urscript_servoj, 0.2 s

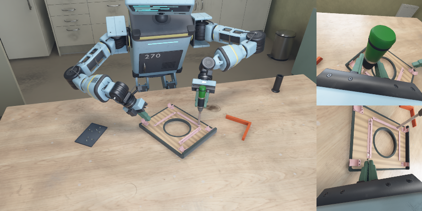R joints 91 48 -63 103 94 -69 81, 526 -150 73, 5 59 -81, 56 65 51, 2. L joints 126 44 -105 124 -149 54 -102, 575 101 157, 75 -35 -56, -42 -91 0, 31. Torso joints 349. Base. Camera 1480 -264 876, -79 14 -60, 18 98 -1
servoj([1.5909, 0.8389, -1.1023, 1.7893, 1.6319, -1.1987, 1.4179]) # right
rq_move(251) # right
servoj([2.2033, 0.7720, -1.8249, 2.1565, -2.5944, 0.9453, -1.7780]) # left
rq_move(183) # left
set_torso([0.349])
set_base([0.000, 0.000, 0.0000])

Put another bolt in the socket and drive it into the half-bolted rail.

servoj([1.5722, 0.8048, -1.0942, 1.7849, 1.6339, -1.1572, 1.7517]) # right
rq_move(254) # right
servoj([2.2041, 0.7714, -1.8253, 2.1553, -2.5898, 0.9442, -1.7791]) # left
rq_move(255) # left
